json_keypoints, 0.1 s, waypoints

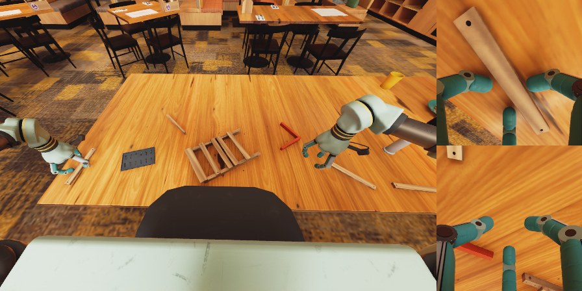R 407 -380 91, 0 0 -100, -50 87 0, 45, tips 0 -31 147, 26 15 147, -26 15 147. L 399 637 3, 0 0 -100, -11 -99 0, 46, tips 0 31 133, 26 -16 132, -27 -15 133. Base. Camera 98 2 594, 59 1 -81, 2 -100 0
{"right": {"points": [407.5, -379.6, 210.6, 423.7, -407.8, 90.6, 391.1, -351.2, 90.6], "thumb": [0.0, -31.1, 146.7], "index": [26.5, 15.3, 146.7], "middle": [-26.2, 15.0, 146.9]}, "left": {"points": [398.7, 637.1, 122.5, 395.2, 604.5, 2.5, 402.3, 669.7, 2.5], "thumb": [0.0, 31.0, 132.7], "index": [26.4, -15.5, 132.3], "middle": [-26.7, -15.2, 132.7]}, "base": [0.0, 0.0, 0.000]}

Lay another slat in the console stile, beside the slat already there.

{"right": {"points": [408.1, -380.7, 210.5, 423.7, -408.3, 90.2, 391.1, -351.5, 90.7], "thumb": [0.0, -30.9, 146.6], "index": [27.0, 15.8, 146.8], "middle": [-26.5, 15.3, 147.0]}, "left": {"points": [399.7, 637.2, 122.7, 396.4, 608.7, 2.9, 401.9, 664.7, 2.6], "thumb": [0.0, 25.0, 132.7], "index": [20.4, -11.5, 132.3], "middle": [-19.7, -11.2, 132.7]}}
